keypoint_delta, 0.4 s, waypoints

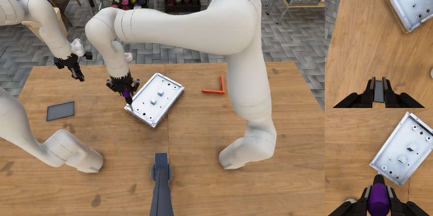R -158 575 401, -1 100 2, 100 1 3, 31. L -393 588 505, 0 100 0, 37 0 -93, 15. Camera 808, 0 87 49, 100 0 0

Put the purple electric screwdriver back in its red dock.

R546463513531500500471499498 L500500500
